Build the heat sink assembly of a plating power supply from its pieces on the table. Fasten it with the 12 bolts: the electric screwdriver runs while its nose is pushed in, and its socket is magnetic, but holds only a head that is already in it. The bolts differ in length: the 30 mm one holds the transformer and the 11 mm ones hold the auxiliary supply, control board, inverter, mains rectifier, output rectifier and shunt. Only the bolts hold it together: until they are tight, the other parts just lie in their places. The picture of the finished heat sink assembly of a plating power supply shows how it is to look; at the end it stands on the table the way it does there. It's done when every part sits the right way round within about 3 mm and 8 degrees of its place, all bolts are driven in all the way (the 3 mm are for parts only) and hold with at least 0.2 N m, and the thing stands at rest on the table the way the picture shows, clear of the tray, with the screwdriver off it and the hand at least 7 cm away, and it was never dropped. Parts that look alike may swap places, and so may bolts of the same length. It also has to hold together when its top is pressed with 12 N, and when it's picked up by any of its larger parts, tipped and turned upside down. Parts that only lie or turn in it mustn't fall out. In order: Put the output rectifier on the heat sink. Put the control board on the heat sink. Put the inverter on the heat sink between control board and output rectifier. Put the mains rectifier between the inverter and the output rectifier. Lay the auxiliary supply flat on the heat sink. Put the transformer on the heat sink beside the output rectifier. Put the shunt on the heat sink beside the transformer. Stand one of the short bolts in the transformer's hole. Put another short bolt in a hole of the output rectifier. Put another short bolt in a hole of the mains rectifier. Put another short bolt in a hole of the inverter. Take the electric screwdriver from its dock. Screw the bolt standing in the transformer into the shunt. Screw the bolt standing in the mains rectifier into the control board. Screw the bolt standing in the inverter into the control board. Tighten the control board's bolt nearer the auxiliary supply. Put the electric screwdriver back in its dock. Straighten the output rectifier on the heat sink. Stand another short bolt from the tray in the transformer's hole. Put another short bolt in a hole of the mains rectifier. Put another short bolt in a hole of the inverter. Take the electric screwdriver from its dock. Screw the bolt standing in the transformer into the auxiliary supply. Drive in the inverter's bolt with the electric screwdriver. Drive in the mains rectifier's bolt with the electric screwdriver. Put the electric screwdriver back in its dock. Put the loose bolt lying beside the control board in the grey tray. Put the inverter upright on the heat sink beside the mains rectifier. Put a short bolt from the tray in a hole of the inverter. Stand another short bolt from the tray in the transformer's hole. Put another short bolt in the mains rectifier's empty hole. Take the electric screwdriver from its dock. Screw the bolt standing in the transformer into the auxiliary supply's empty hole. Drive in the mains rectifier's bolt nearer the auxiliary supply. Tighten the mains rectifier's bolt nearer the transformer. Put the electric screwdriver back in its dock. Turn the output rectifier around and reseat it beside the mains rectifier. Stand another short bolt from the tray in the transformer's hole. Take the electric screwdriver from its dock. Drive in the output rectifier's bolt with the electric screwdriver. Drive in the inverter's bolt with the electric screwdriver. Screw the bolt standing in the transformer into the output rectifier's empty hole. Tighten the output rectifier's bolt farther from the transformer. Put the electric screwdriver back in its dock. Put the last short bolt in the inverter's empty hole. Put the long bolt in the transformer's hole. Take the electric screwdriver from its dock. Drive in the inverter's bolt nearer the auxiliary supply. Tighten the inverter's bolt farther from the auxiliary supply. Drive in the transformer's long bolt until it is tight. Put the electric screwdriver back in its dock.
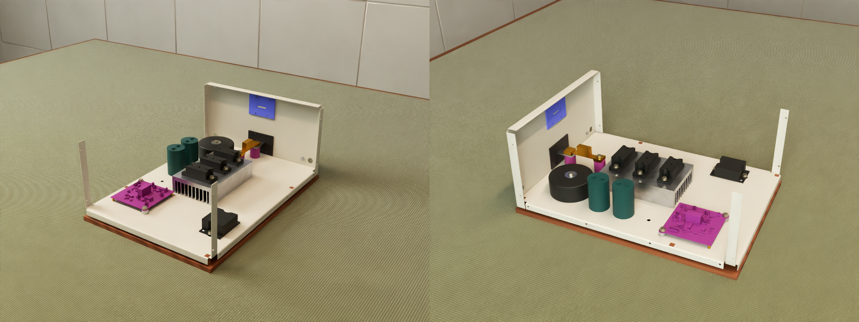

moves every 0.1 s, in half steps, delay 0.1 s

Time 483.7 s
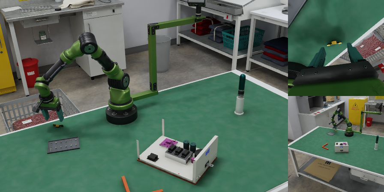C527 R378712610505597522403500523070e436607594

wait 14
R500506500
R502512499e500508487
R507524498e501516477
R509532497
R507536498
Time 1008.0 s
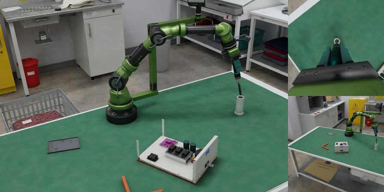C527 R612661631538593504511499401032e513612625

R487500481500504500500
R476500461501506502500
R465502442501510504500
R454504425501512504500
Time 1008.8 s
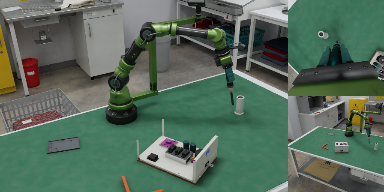C527 R597663607533594500497501400032e502605619

R450506410500514506500
R449504412502514507500
R449504414502516507500
R448504415500516506500
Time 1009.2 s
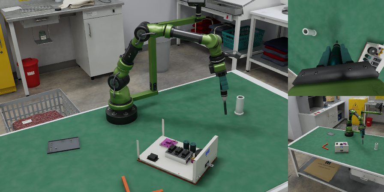C527 R586665588528596498486502401032e497603614

R448504415500514506500
R447504413500514506500
R447504413500514506500
R447506413502516507500
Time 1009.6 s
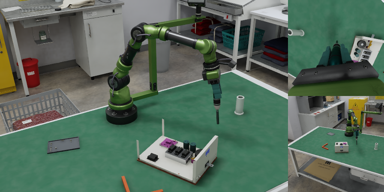C527 R575666569524597496475502403032e494603610

R448510415502516507500e493510467
R448510417500514506500
R448508417500514506500
R449504420500514506500
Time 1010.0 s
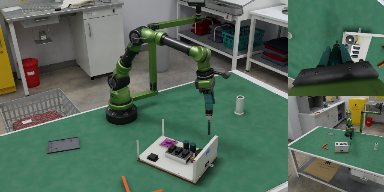C527 R564668551518598494465501406032e492604604

R454504425501514504500
R465502442501510504500
R478502462499506502500
R489500482499504502500
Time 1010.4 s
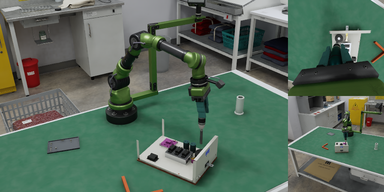C527 R555669537514599494457501410032e493608597

hold
hold
R502498501
hold
hold
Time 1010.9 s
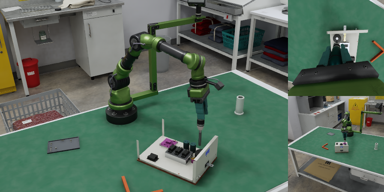C527 R554669535514599493456500410032e493608596

R500498500
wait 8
R500500500
R502504499
R503512497
R506520493
R508528494
